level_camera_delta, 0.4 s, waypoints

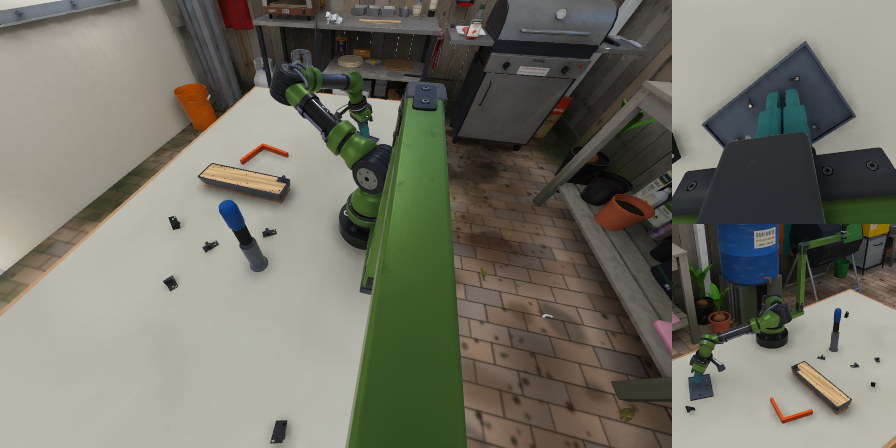R 124 509 892, 31 94 16, 47 0 -89, 6. Camera 540, 0 78 62, 100 0 0

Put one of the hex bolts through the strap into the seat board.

R501438502500500500499
